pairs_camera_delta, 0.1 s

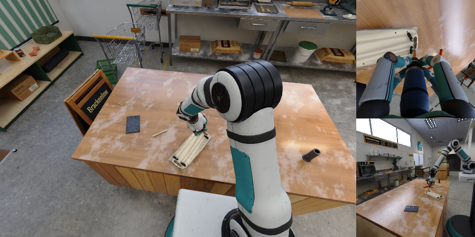R 134 52 904, 40 34 85, 92 -14 -37, 27, tips 0 -26 145, 22 -7 146, 12 15 146, -11 16 145, -23 -7 145. Base. Camera 900, 0 -62 -78

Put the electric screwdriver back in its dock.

position x=+0 y=-4 z=-6 rotation rx=-0.2 ry=+0.3 rz=-0.2 grip=-15 thumb thumb_x=+3 thumb_y=+29 thumb_z=-18 index index_x=-42 index_y=+12 index_z=-37 middle middle_x=-20 middle_y=-31 middle_z=-27 ring ring_x=+23 ring_y=-31 ring_z=-33 little little_x=+33 little_y=+8 little_z=-23 | base forward=+0 left=+0 turn_left=+0.0
